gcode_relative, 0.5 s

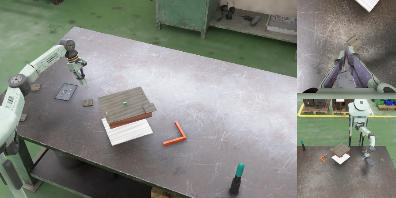R 878 4 115, -10 -34 -93, -99 12 6, 6. Base. Camera -396 -983 1448, 66 29 -69, 39 -92 -1

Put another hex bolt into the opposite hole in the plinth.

G91 G1 X-8.5 Y-104.4 Z51.2 A-15.1 B6.2 C2.0 S0.1
